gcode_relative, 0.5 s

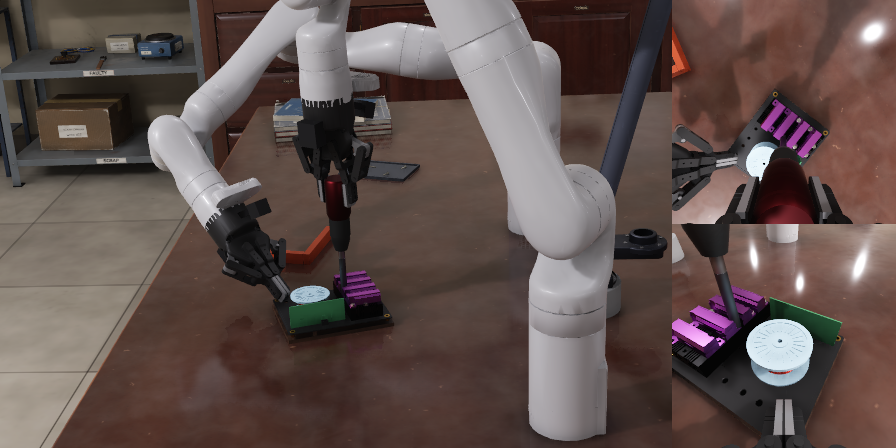R 478 -10 798, -60 50 -62, 64 77 0, 0. L 369 15 968, -3 -4 -100, -84 54 1, 37. Camera 175 1571 1524, 12 -92 -36, -99 -10 -7

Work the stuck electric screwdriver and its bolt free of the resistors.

T2 G91 G1 X0.0 Y0.0 Z0.0 A0.0 B0.0 C0.0 S27.8
